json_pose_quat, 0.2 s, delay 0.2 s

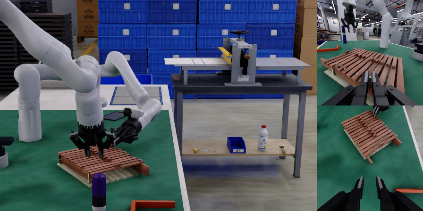R 415 -317 171, 0 50 -87, 100 0 0, 28. L 454 81 72, -46 -87 -17, -89 46 5, 6. Camera 585 -1731 669, 2 97 -24, 100 -2 0
{"right": {"position": [0.415, -0.317, 0.171], "rotation": [0.184, -0.683, -0.682, -0.183], "gripper": 0.028}, "left": {"position": [0.454, 0.081, 0.072], "rotation": [0.560, 0.414, -0.644, 0.317], "gripper": 0.006}}

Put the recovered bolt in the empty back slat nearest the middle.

{"left": {"position": [0.454, 0.083, 0.068], "rotation": [0.559, 0.414, -0.644, 0.318], "gripper": 0.005}}
